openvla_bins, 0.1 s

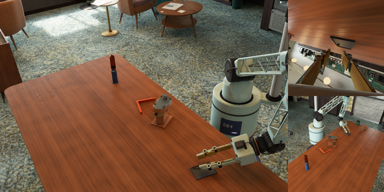R 294 323 1451, -92 33 23, 7 69 -72, 51. Base. Camera 1161, -6 -82 -57

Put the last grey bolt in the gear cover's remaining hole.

128 128 128 128 128 128 27 128 128 128
